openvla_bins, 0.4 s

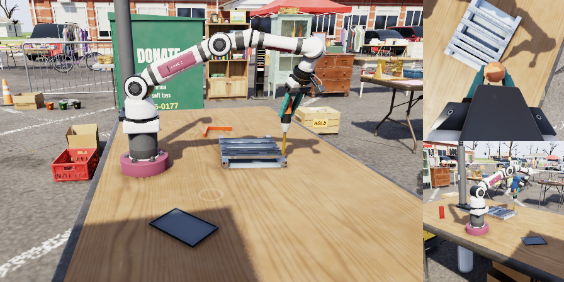R 263 -98 1107, -18 73 66, 90 -14 41, 34. Camera 455, 0 -95 -32

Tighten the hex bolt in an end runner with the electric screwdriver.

128 131 129 128 128 128 2
